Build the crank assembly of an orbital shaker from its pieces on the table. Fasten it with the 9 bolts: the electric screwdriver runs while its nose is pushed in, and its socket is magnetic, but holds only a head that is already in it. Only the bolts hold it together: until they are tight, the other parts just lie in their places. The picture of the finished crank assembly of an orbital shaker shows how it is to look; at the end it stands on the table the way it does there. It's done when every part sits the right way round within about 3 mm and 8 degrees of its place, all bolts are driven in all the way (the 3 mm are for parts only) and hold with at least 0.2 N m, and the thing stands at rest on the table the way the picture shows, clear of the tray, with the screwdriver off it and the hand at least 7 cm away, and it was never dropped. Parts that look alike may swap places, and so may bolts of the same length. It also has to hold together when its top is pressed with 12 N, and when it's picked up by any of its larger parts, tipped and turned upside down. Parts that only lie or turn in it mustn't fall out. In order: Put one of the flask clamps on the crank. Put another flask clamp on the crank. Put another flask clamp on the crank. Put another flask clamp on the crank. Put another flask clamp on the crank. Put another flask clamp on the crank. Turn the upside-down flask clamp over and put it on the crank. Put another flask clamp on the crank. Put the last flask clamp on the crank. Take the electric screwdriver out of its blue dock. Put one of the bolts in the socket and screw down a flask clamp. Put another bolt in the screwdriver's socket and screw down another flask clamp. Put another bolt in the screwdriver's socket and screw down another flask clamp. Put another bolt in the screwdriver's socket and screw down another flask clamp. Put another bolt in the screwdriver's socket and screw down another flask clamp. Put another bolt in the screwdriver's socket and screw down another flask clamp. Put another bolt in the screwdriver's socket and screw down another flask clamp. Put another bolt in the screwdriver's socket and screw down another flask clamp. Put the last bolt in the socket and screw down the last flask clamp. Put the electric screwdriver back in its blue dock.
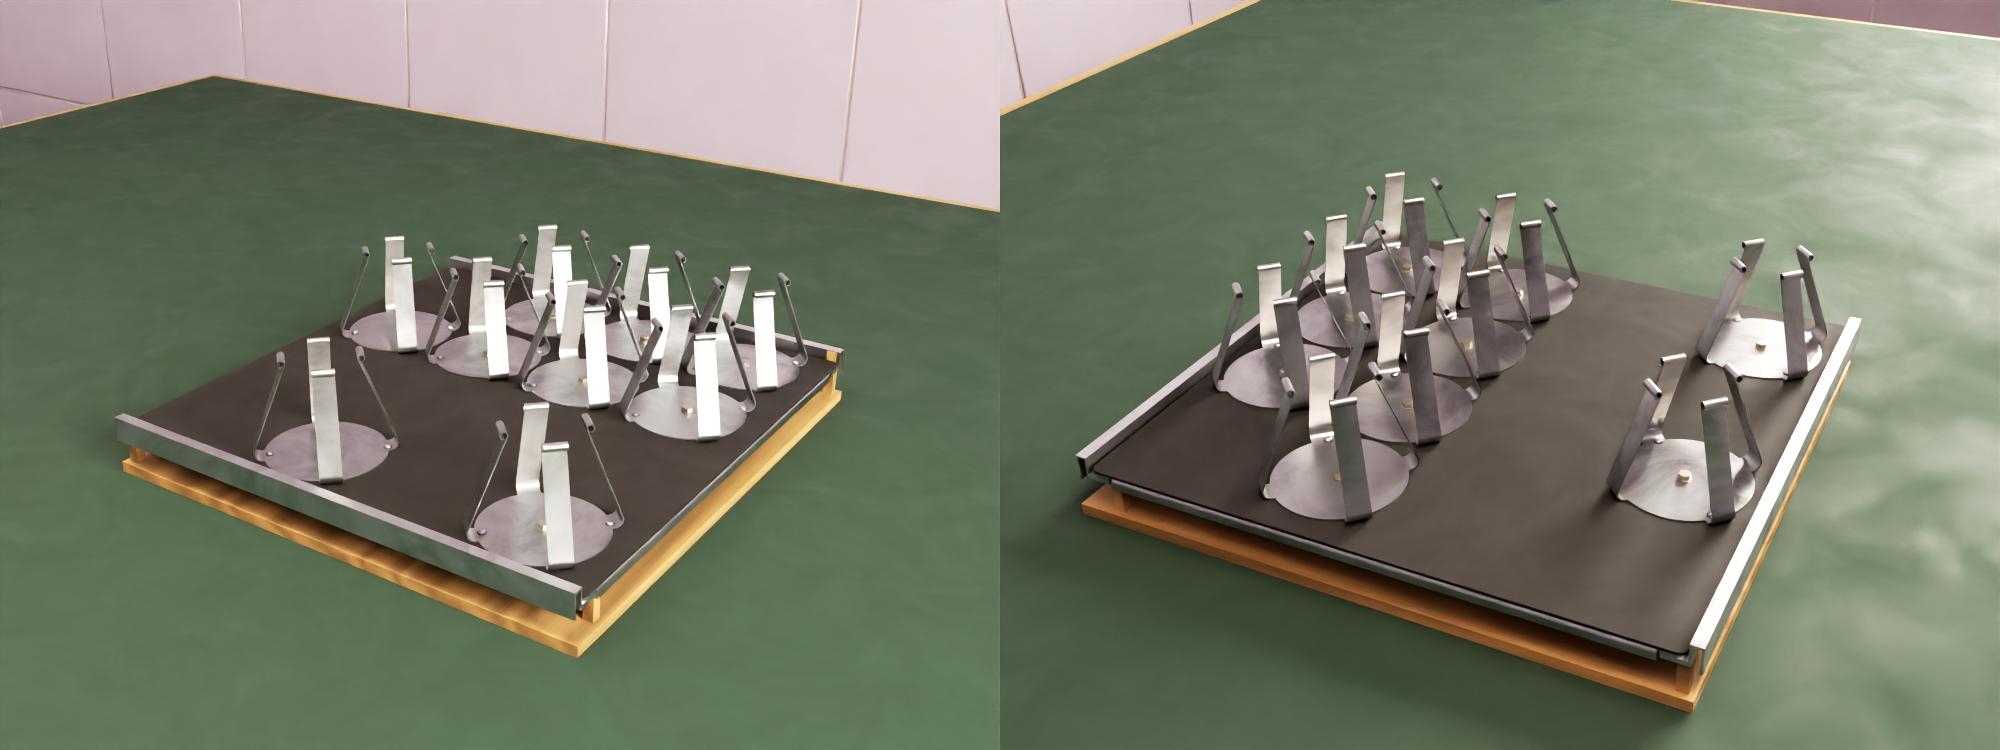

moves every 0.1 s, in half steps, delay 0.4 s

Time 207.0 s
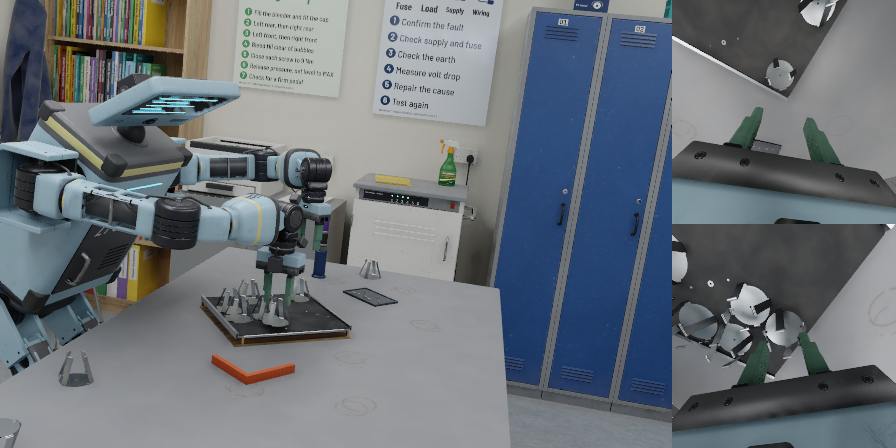C512 R484648678501600500595500468042e430592623 L498627749500600500432500573058e457582813

hold
hold
hold
hold
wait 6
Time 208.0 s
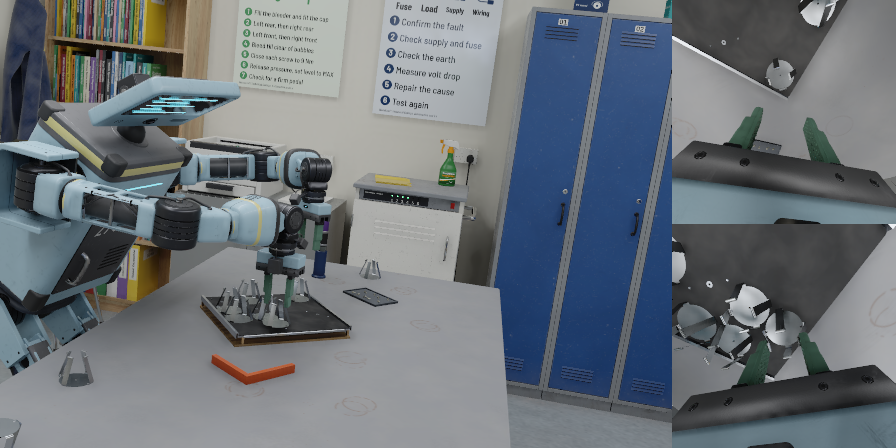C512 R484649678501600500595499468042e430592623 L498627749500600500432500573058e457582813

R500502500
R500504500
R500506500
R500506500
R500506500
R500504500
R498504502
hold
